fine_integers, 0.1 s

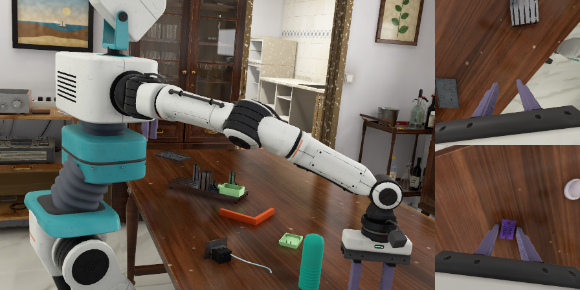R 340 -737 775, -1 -1 -100, -77 63 0, 47. L 390 400 909, 0 0 -100, -86 -50 0, 50. Base. Camera -438 -1248 1292, 57 80 -21, 82 -57 7
34016,-73660,77477,13387,-28319,102,4713,38972,40022,90865,27231,-15644,4,4964,0,0,0

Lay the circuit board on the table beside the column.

34014,-73658,77459,13286,-28362,95,713,38982,39995,90841,27230,-15644,3,4964,1,-1,-2
